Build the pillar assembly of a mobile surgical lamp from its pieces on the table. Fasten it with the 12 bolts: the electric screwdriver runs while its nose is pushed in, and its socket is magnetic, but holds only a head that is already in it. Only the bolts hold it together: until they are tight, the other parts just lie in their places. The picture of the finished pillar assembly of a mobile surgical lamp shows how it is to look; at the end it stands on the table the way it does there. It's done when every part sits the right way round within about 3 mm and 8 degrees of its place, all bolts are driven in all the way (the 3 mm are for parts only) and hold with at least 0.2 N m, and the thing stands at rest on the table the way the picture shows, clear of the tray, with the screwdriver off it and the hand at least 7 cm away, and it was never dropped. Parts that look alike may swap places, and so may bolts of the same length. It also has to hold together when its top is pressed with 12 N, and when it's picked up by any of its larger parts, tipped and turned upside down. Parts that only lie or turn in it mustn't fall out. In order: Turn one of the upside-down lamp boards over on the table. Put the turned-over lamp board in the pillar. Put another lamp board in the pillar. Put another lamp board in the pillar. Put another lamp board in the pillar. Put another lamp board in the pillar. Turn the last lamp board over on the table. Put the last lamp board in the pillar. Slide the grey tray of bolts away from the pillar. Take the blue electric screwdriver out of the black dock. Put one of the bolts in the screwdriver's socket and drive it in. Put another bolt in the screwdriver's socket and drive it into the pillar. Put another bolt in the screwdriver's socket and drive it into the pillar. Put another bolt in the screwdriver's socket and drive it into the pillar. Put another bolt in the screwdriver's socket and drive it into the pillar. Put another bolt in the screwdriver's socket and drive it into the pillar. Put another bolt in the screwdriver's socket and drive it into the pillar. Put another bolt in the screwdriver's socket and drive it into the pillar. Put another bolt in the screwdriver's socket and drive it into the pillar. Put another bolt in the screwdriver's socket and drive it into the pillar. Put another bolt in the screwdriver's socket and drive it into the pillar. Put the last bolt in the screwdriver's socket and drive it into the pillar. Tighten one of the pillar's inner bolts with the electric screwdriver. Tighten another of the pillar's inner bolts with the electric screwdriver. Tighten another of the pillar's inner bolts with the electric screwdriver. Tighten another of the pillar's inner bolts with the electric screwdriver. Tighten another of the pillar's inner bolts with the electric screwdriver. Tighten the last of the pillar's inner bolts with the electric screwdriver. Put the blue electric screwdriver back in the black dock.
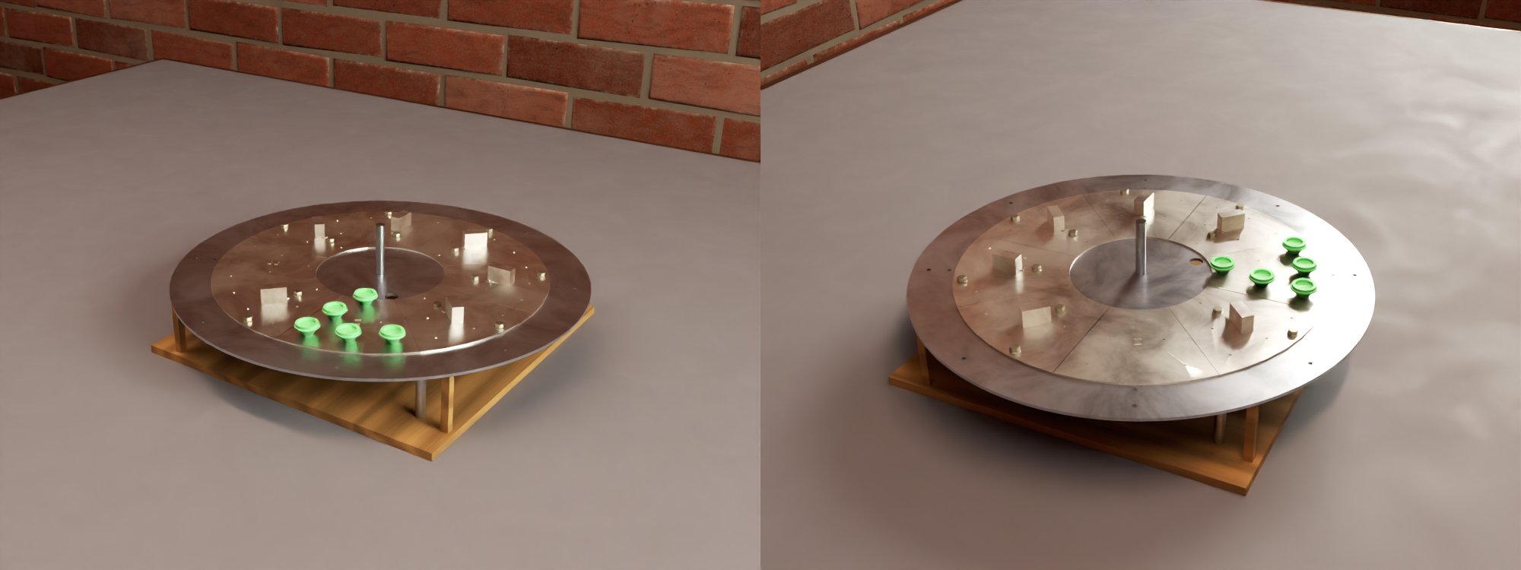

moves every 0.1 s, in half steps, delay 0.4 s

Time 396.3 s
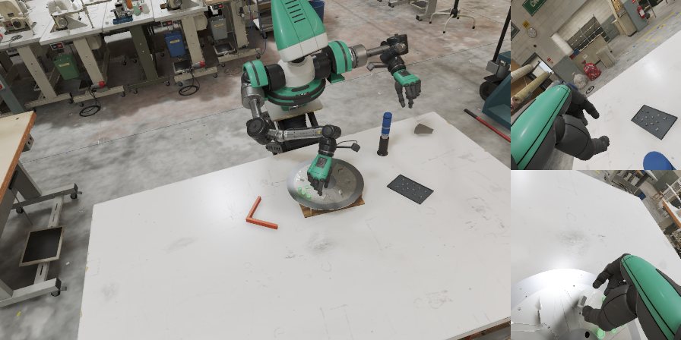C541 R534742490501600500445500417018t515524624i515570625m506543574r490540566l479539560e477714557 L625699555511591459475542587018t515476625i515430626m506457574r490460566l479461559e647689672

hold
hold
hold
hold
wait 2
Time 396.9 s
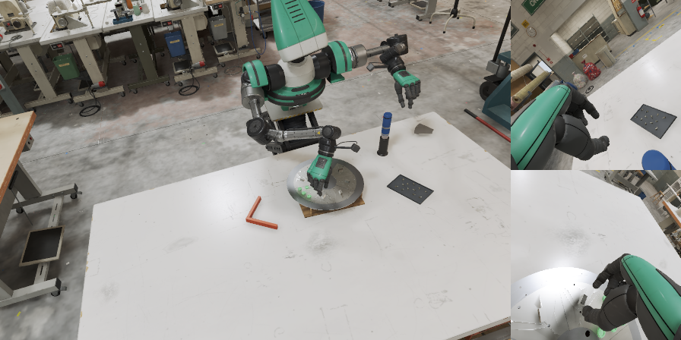C541 R534742490501600500445501417018t515524624i515570625m506543574r490540566l479539560e477714557 L625699555511591460475542587018t515476625i515430626m506457574r490460566l479461559e647689672

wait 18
Lt500501500i500498500m500500501
Lt500509501i501488501m499499513r500501506l500500502
Lt500522501i503476501m498484536r499500526l501502517
Lt500530499i504473499m498453546r498474550l498487541
Lt500526497i505478497m499442533r498437546l494453544
Lm500463513r498437524l492439523
Lm500481501r500467504l495452500
Lm500491499r500487498l499479494
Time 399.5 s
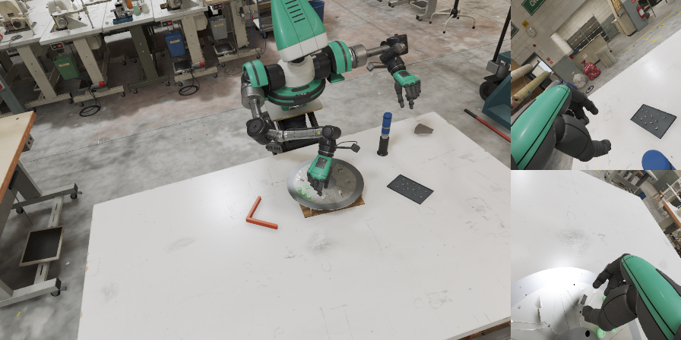C541 R534742490501600500445501417018t515524624i515570625m506543574r490540566l479539560e477714557 L625699555511591460475542587036t515487626i516417627m505455593r490462577l479463565e647689672

Lm500494499
Ll500497498
hold
Ll500498499
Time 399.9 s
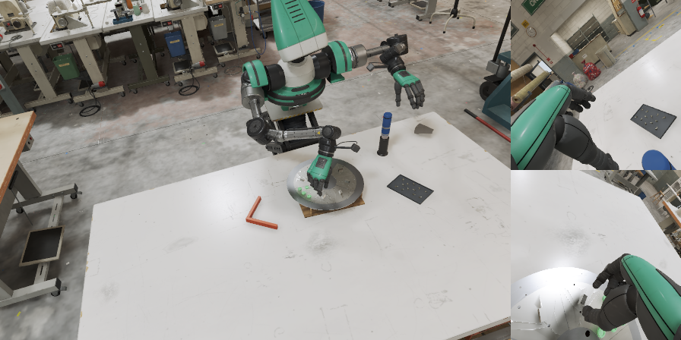C541 R534742490501600500445501417018t515524624i515570625m506543574r490540566l479539560e477714557 L625699555511591460475542587096t515512623i521395624m504398626r488398623l472400605e647689672

hold
hold
hold
hold
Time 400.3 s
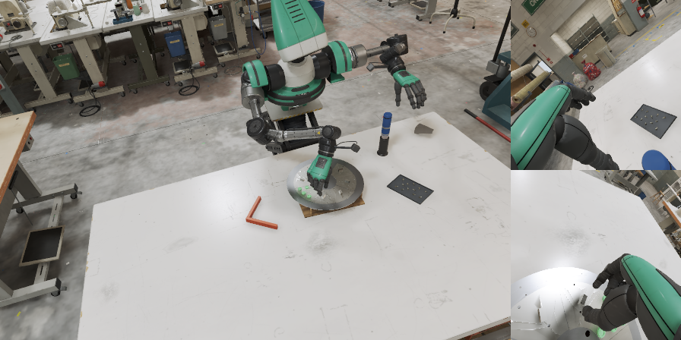C541 R534742490501600500445501417018t515524624i515570625m506543574r490540566l479539560e477714557 L625699555511591460475542587096t515513623i521395624m504394625r488394622l472396602e647689672

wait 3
R497496503500498500500 L501502502503502500500t500497501i500507501m500504500r500503500l500502501
R485488510496494501500 L509512511510510500500t500491501i500513501m500509500r500509500l500506503
R470476517494488502500 L519522520517520499500t500489501i500514500m500512500r500512500l500508504
R455462521491480505500 L530530530524530498500t500488500i500512500m500512500r500512500
R445452525488474505500 L535536536530538499500t500488500i500512500m500512500r500512500l501506503
R439450530488472505500 L536544538534542500500t500487500i500513500m500512500r500512500l501509503
R435448531487470506500 L538550539537544498500t500487500i500512500m500512500r500512500l501513502
